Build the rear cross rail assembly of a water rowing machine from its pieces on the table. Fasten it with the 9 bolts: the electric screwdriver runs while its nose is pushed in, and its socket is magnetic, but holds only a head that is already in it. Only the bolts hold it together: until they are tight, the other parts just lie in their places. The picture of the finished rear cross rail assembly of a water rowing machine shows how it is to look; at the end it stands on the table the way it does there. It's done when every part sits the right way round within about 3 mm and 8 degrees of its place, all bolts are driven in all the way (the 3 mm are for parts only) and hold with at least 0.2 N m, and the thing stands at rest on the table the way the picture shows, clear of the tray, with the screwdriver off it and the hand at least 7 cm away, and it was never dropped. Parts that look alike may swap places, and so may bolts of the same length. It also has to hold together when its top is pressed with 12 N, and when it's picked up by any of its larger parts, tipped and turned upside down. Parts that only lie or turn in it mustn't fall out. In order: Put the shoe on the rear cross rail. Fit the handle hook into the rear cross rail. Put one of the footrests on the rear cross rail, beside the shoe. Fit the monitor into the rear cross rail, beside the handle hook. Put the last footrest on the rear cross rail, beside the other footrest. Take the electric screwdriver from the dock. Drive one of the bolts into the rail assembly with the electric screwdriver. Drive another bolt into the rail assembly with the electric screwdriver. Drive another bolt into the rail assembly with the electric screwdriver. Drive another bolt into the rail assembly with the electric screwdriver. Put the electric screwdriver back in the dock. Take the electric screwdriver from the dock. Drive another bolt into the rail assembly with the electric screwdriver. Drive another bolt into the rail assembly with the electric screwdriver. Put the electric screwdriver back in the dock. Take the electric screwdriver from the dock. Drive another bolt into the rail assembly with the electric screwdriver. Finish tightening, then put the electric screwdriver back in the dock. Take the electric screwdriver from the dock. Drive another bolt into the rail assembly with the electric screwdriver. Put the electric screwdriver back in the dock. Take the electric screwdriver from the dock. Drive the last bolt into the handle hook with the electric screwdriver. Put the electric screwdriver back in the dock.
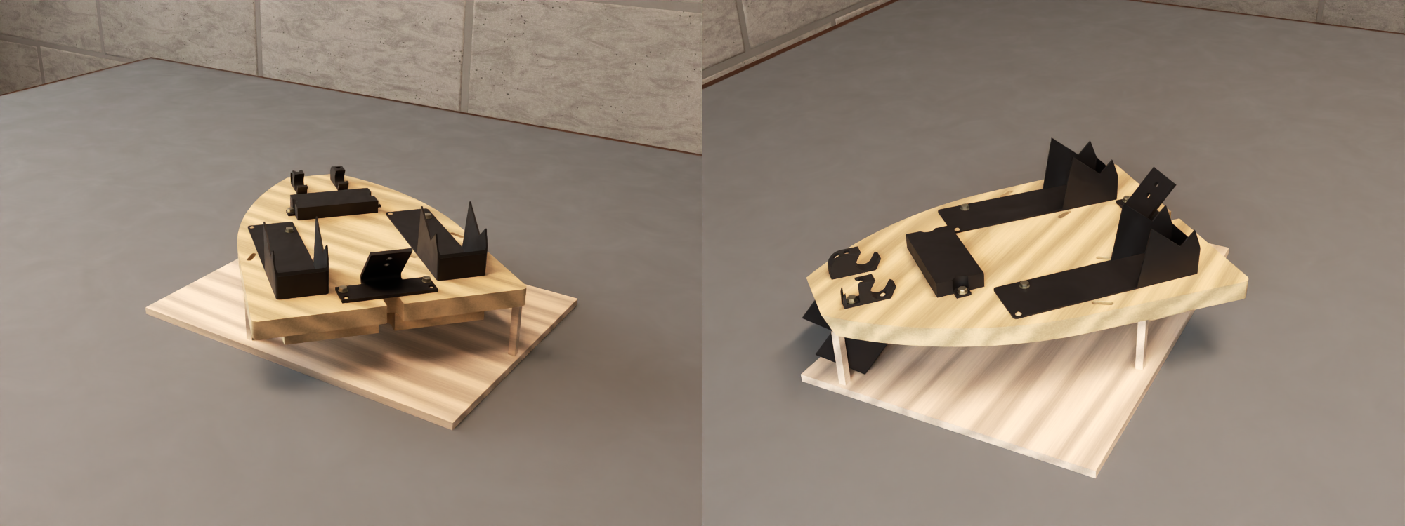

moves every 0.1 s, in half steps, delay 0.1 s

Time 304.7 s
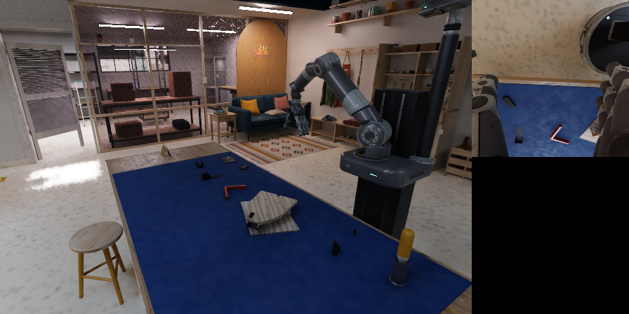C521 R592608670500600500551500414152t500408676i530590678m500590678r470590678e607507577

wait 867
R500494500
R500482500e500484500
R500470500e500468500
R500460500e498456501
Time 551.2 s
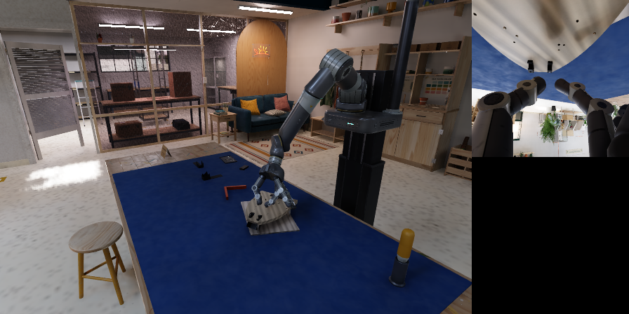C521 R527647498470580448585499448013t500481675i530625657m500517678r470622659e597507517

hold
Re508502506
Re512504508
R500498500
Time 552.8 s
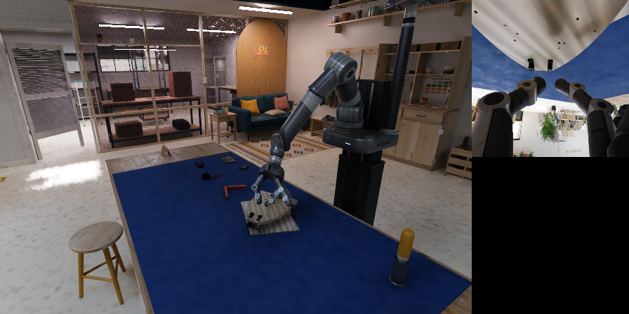C521 R527646498470580448585499448013t500481675i530625657m500517678r470622659e605510526

hold
hold
hold
hold
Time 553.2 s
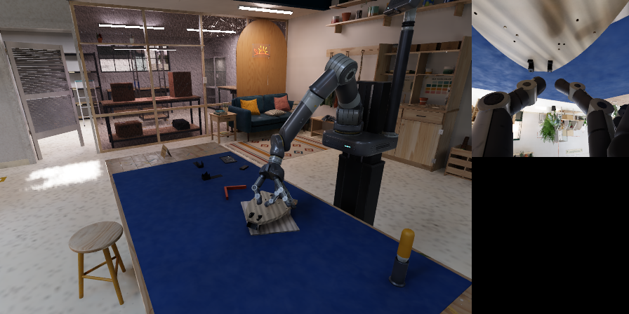C521 R527646498470580448585499448013t500481675i530625657m500517678r470622659e606511527

hold
hold
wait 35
R494500505502496499500
R487502513503492497500
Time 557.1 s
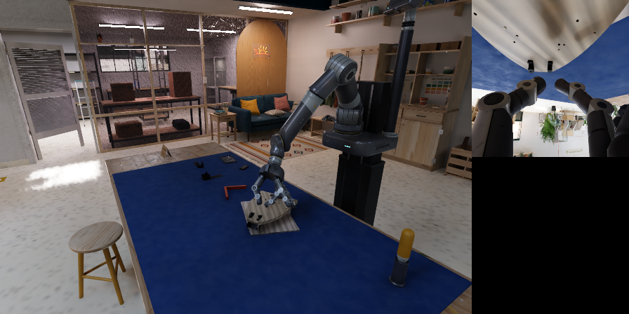C521 R527646499471580448586499449013t500481675i530625657m500517678r470622659e605511527

R478502523506484498500
R467500532507476496500
R459502542509472495500
R456502547512468495500
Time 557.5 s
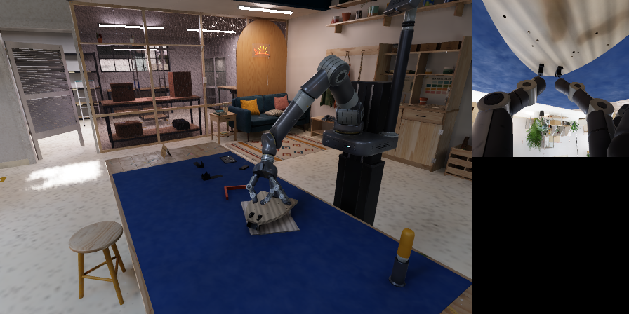C521 R521647504479583449592499461013t500481675i530625657m500517678r470622659e599512531

R457502548512468495500
R458504550513468497500t500496500m500504500
R460504552513468497500t500488500m500512500
R461502550513468497500t500480500m500520500
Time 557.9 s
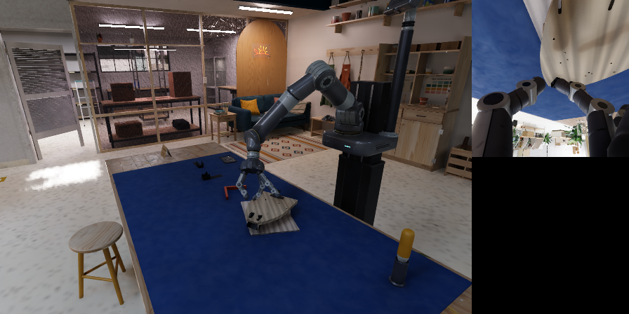C521 R512648515494588454599499485016t500479675i530625657m500519678r470622659e588517536

R461502550513468500500t500482500
R461502550513468500500
R460504552513468500500
R460504552513468503500
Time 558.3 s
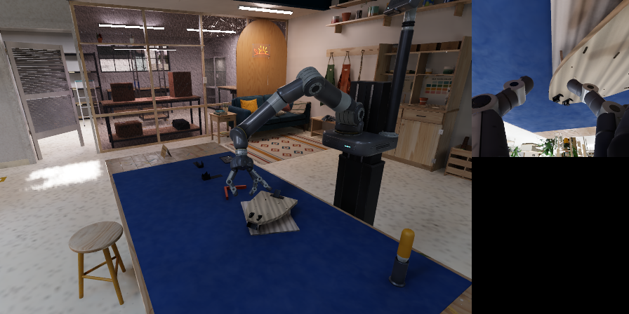C521 R503649529506593464599498514054t500461676i530625657m500537678r470622659e577526543

R462504552511468504500
R464502551511468504500
R464502551512468505500
R466504554512468505500
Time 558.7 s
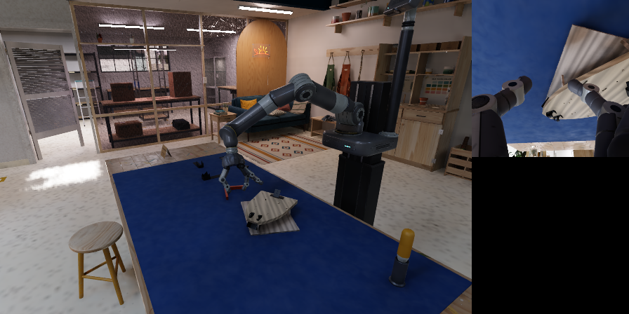C521 R495649541511596475592499538055t500460676i530625657m500538678r470622659e571532548

R466502556512468505500
R465502555511470507500
R463502556509470508500
R467504558510468510500
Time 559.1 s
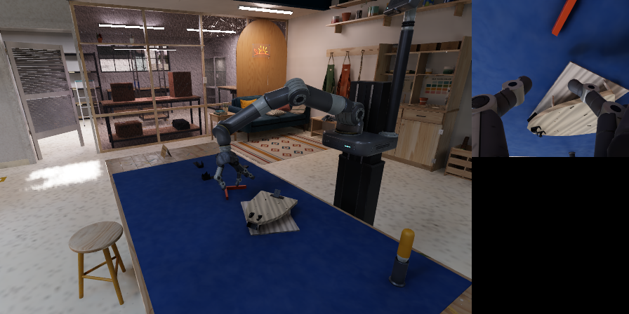C521 R488650552512598485582499557055t500460676i530625657m500538678r470622659e567535551

R469504560510468510500
R470504558510468510500
R470504558509468511500
R469506560509468511500
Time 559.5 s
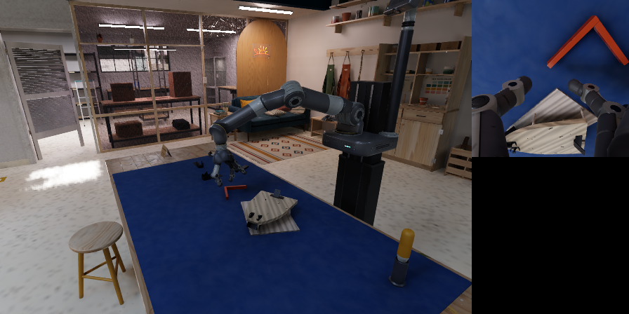C521 R480651567507600496562499578055t500460676i530625657m500538678r470622659e563539558

R469506560507468512500
R472504560507468512500
R472502560506470513500
R473502561505470512500
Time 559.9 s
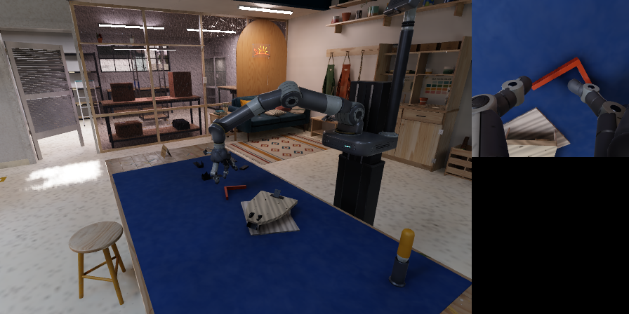C521 R473652581498600502541499591055t500460676i530625657m500538678r470622659e560539563

R474502563505468512500
R474502566503468513500
R477502566503468513500
R478504565501468514500
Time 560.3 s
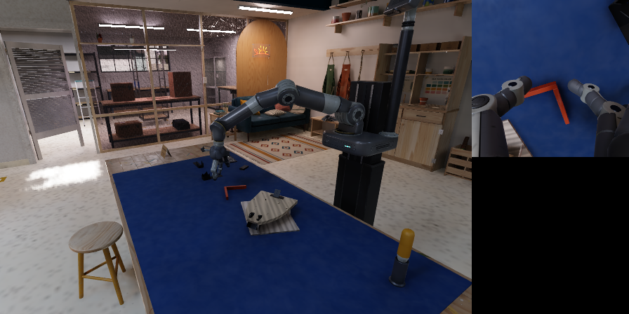C521 R468653594490599503520499598055t500460676i530625657m500538678r470622659e559538570

R477504563501468514500
R479504566501468514500
R479502569499470514500
R480500571497470513500
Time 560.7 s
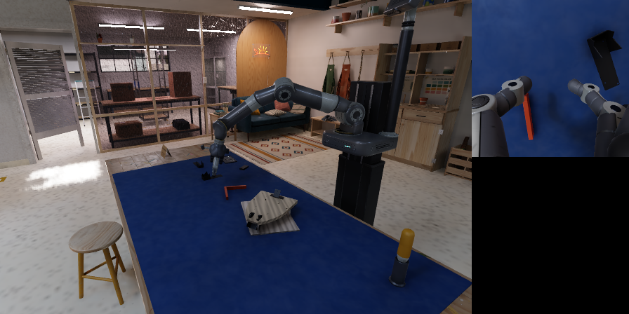C521 R462654610478598499491499600055t500460676i530625657m500538678r470622659e557535585

R480500571497468513500
R479500569496468514500
R480500571496468514500
R482502572495470512500
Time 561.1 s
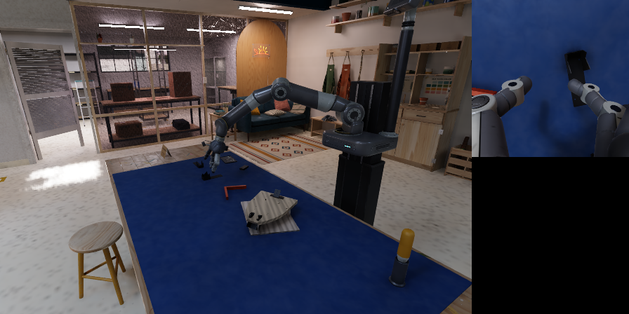C521 R458654624471595492470499595055t500460676i530625657m500538678r470622659e557536599

R484508562493472511500
R485512548495476509500
R487512531496484508500
R490512516497492505500
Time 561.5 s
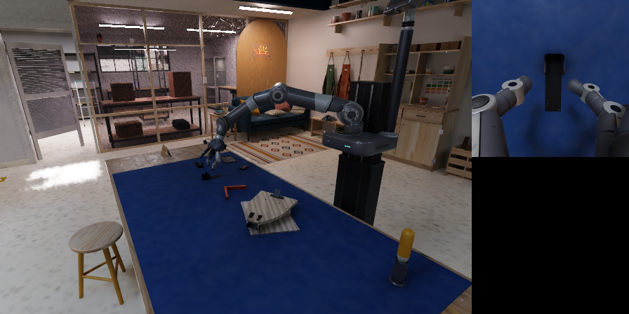C521 R454656636467593482451499587055t500460676i530625657m500538678r470622659e557543616

R494512505
R496510498
hold
hold
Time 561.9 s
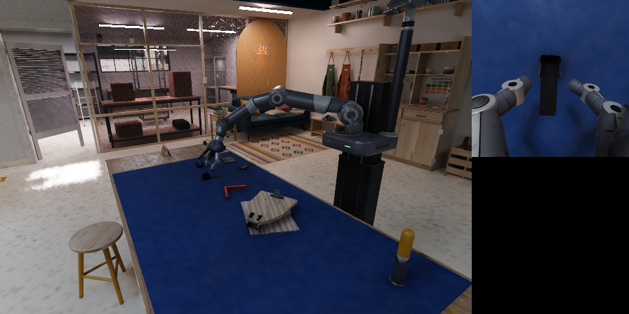C521 R453658637466592480449499586055t500460676i530625657m500538678r470622659e557547619

hold
hold
hold
hold
R500500500
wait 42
R499506498
R495514497
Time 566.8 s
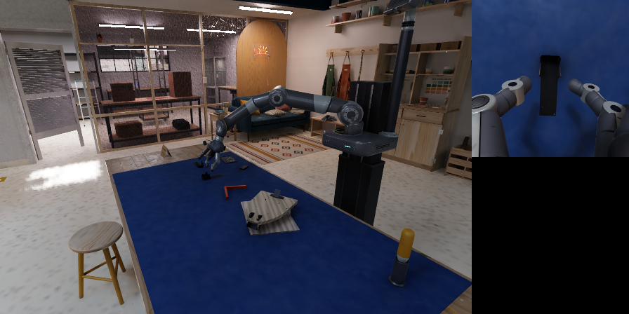C521 R453658637466592481449499586055t500460676i530625657m500538678r470622659e557547619

R491526495
R488536492
R488538492
R488536492
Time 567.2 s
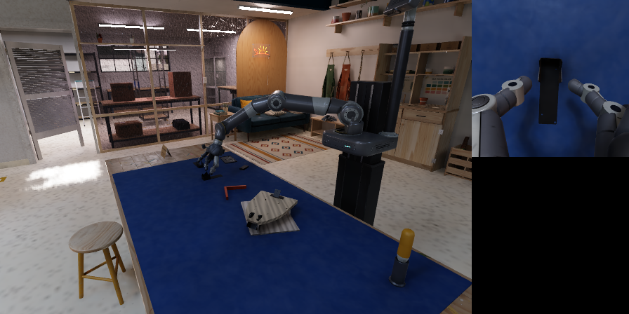C521 R451665636466592480449500586055t500460676i530625657m500538678r470622659e555553619

R491528495
R493520495
R496512495
R499508498
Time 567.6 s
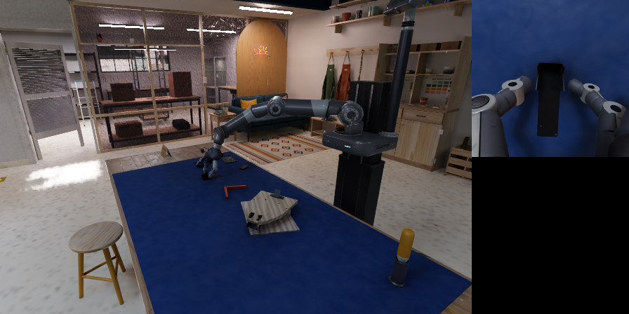C521 R449671634466592481449500586055t500460676i530625657m500538678r470622659e554562618

hold
R500500500502500499500
hold
hold
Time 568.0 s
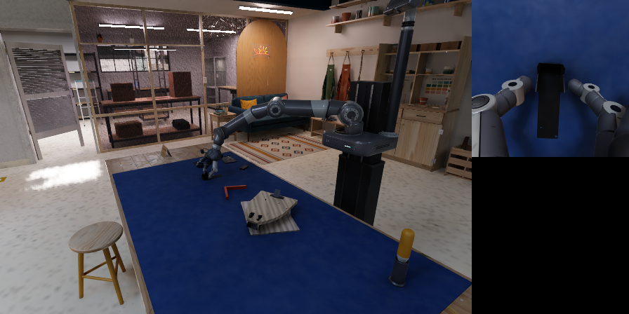C521 R448671634467592481449499586055t500460676i530625657m500538678r470622659e554563618

hold
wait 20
Rt500505500m500495500r500502498
R500498503
Rt500506500m500495500
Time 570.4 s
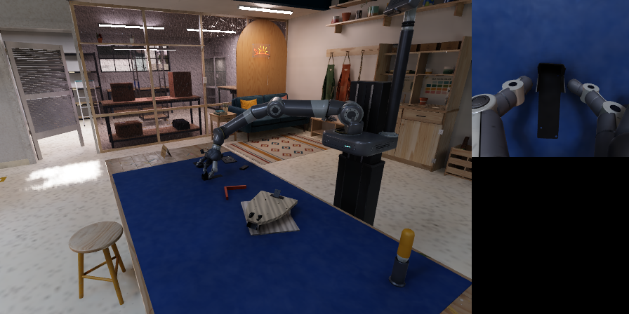C521 R448671634467592481449499586051t500461676i530625657m500536678r470622659e554563618

Rt500505500m500495500
Rt500505500m500495500
R500500500t500505500
Rt500503500i500498501m500496499
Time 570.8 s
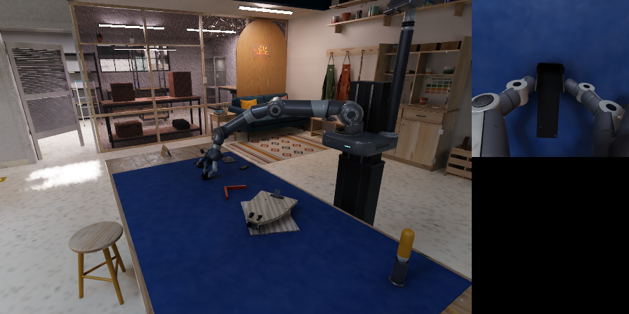C521 R448671635467592481449499586040t500467676i530625657m500530678r470621660e554563618

Rt500505499i500494505m500491498r500499500
Rt500507498i500493506m500488496r500495504
Ri500492506m500489497r500492506
Rt500508498i500492506r500494505
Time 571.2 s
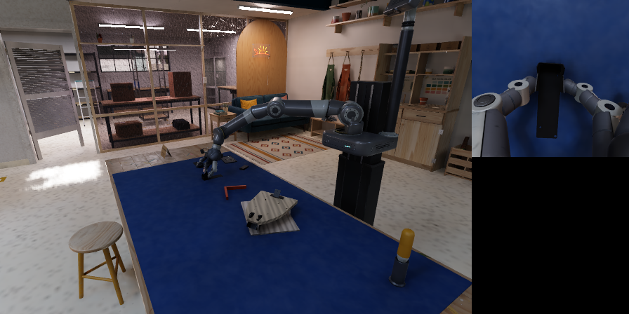C521 R448671635467592481449499586035t500469675i530618662m500527677r470614666e554563618

Ri500492506r500496503
Ri500492505r500499501
Rt500507499i500492505r500498501
Rt500506499i500492505m500491498
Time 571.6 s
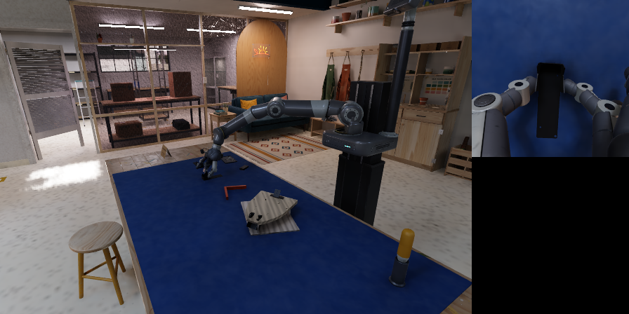C521 R448671635467592481449499586035t500469675i530609668m500527677r470609669e554563618

Ri500492505
Ri500492505m500492498
Rt500504499i500493503m500493499r500505497
Ri500497501m500494499r500507496
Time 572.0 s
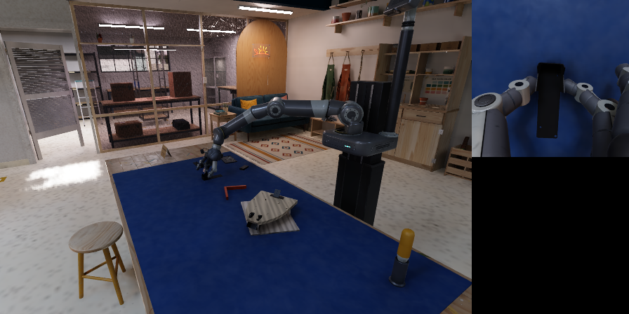C521 R448671635467592481449499586035t500469676i530599675m500528678r470604673e554563618

Rt500503499i500502498m500495499r500508495
Rt500502499i500507496m500496499r500507495
Ri500510495m500497499r500507495
Ri500510495r500506495
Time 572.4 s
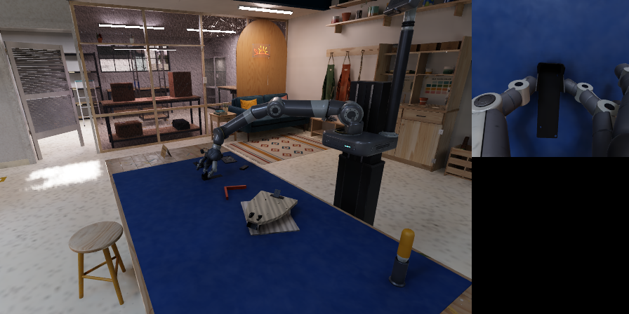C521 R448671635467592481449499586036t500469676i530604672m500528678r470612667e554563618

Ri500508495m500496499
Rt500504499i500503498m500493498
Rt500505499i500496502m500491498r500501499
Ri500492505r500501500
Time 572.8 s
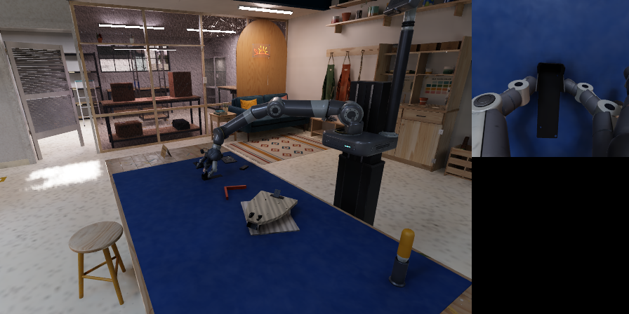C521 R448671635467592481449499586036t500469675i530610668m500528678r470611668e554563618

Rt500506499i500492505r500499500
Rt500505499i500492504m500493498
Rm500494498r500498501
Rt500504499i500499501m500495498r500495503
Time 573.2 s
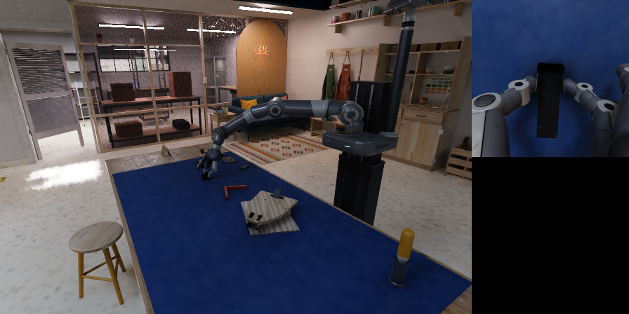C521 R448671635467592481449499586035t500469676i530600674m500528678r470609669e554563618

Rt500503500i500504498m500495499
Rt500503499i500505497r500498501
Rt500505499i500503498m500493498r500499501
Ri500501500r500498501
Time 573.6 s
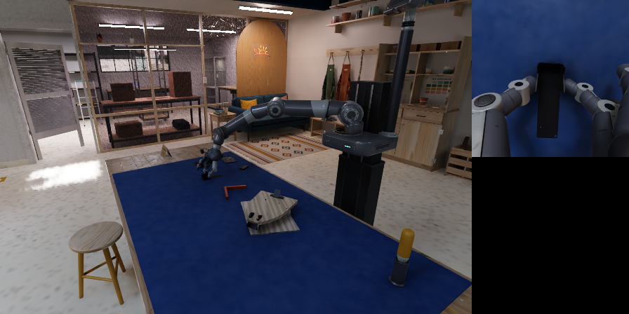C521 R448671635467592481449499586036t500469676i530603672m500528678r470605671e554563618

Rt500504499m500494498r500498501
Rm500495499r500500499
Rt500503499i500501499r500501499
Rt500504499r500502499
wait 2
Rt500503499
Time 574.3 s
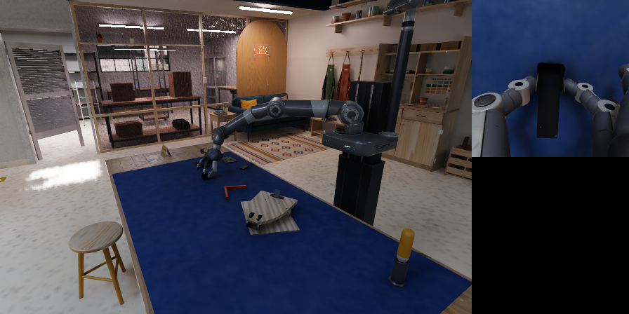C521 R448671635467592481449499586036t500469676i530606671m500528678r470606671e554563618

Ri500501500
Rr500501499
hold
Rt500504499m500494498r500499500
Ri500498501m500493498
Rr500497502
Rt500505499i500497501r500497502
Ri500497502m500493498r500496502
Ri500496502
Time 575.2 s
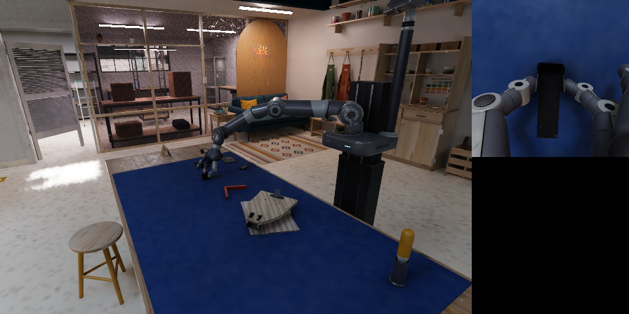C521 R448671635467592481449499586036t500469676i530603672m500528678r470602672e554563618

Rr500497501
hold
hold
Rt500504499i500501500r500501500
Ri500501499
Ri500501499r500502500
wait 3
Rr500500499
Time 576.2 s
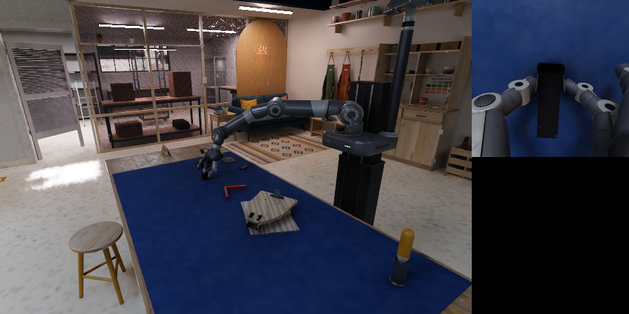C521 R448671635467592481449499586036t500469676i530601673m500528678r470602673e554563618

hold
R500498500t500507498m500489497
R500494500t500509498i500498501m500486496r500498501
R500486500500498500500i500496502m500485496r500496502
R500476497t500510498i500495503r500495503
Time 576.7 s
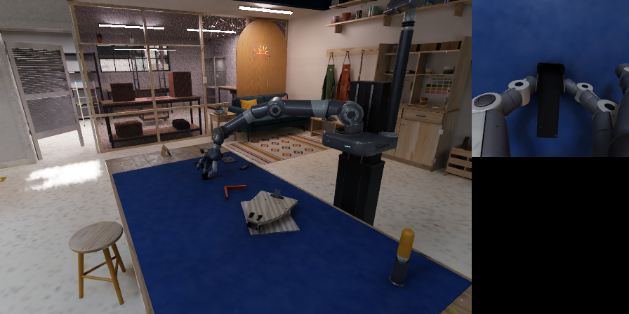C521 R448671635467592481449499586035t500469675i530601673m500527678r470601673e554562618

R503468487502494499500i500496502r500495502
R505466472504486499500i500497502
R508468460506478498500t500509497r500498501
R514474444506470498500
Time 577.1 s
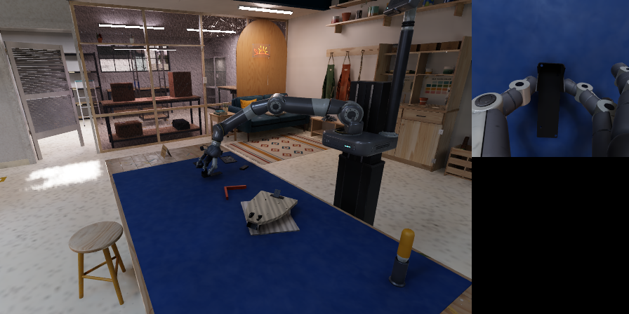C521 R449663631468593480442498582034t500470676i530596676m500528678r470595676e554554615

R516478435509466498500i500499500
R516482432509466498500
R517484429507466496500
R519486432509464495500r500499500
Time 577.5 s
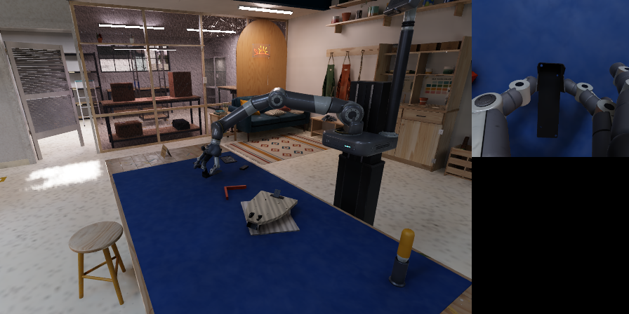C521 R453659617475594479423494564034t500470675i530595676m500528678r470595676e554547608

R521484434507464496500
R524486438507466496500
R523488442506466498500
R524490441506464498500
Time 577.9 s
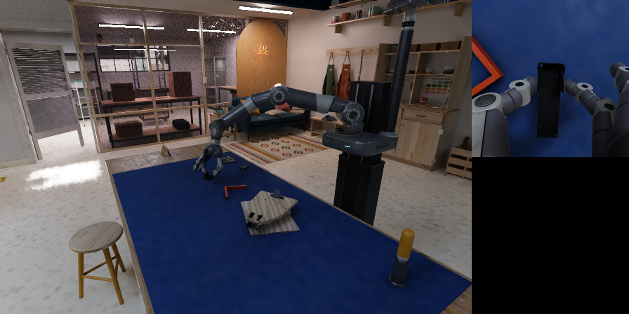C521 R457656604481596479410492543034t500470675i530595676m500528678r470594676e555542603

R525490443507464496500
R527488441505466496500
R531490443505466496500
R531490446506464498500
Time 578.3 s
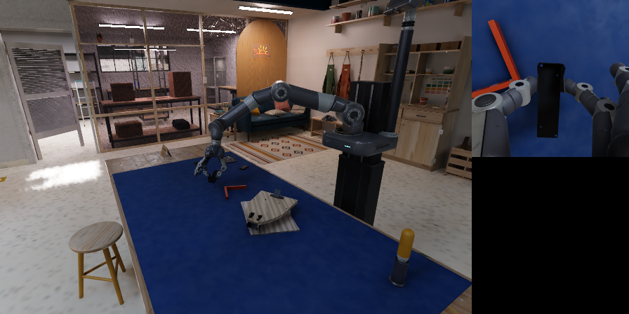C521 R463654591489597480402492517034t500470675i530595676m500528678r470594676e556538597

R532492445505464496500
R533492442505464496500
R535494445505464496500
R536492447505466496500
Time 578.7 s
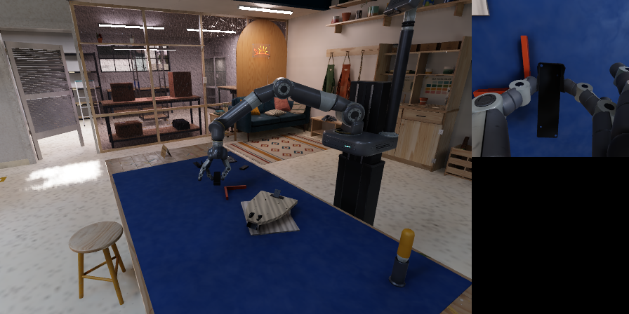C521 R471652577497598482401494485034t500470675i530595676m500528678r470594676e558532590

R536492449503466497500
R537492451503464497500
R537492454505464496500
R539492453505464496500
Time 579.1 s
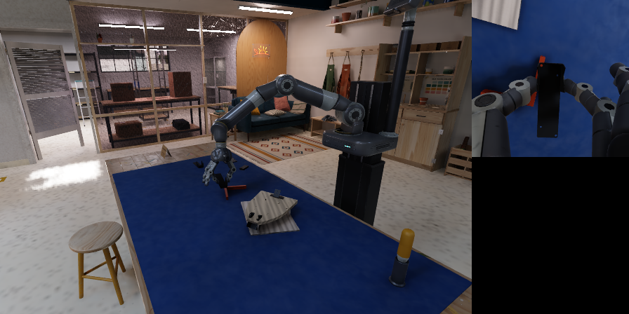C521 R479650566503599485409496459034t500470675i530595676m500528678r470594676e560528584

R541494453503464497500
R541494456502466496500e513484471
R542494457502466496500
R541494458502464496500
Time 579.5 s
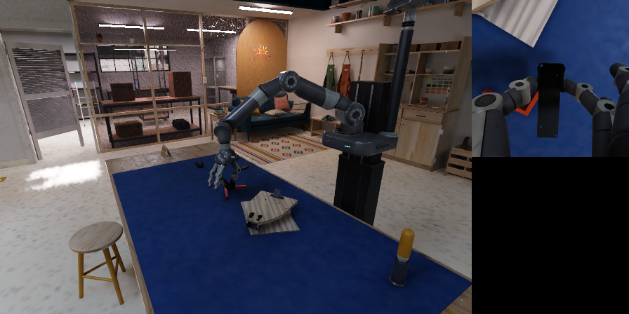C521 R488649556509599488424499435034t500470675i530595676m500528678r470594676e563524578

R541492461502464496500
R542494463503464495500
R543494464503464495500
R540492464502466496500
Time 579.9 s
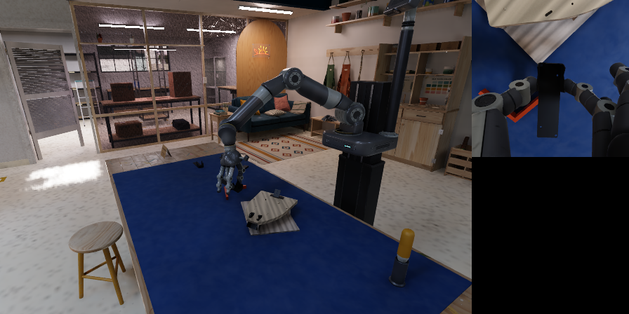C521 R498648547514599494445503416034t500470675i530595676m500528678r470594676e565521574

R542492466502466496500
R546494467502464496500
R547496469502464496500
R543494470501466494500
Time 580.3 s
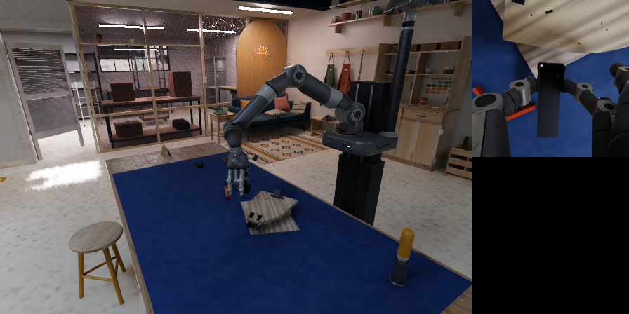C521 R507646539518598499470505405034t500470675i530595676m500528678r470594676e568517570

R542494473502466493500
R545496473502464493500
R546496475501464494500
R545496479501466494500
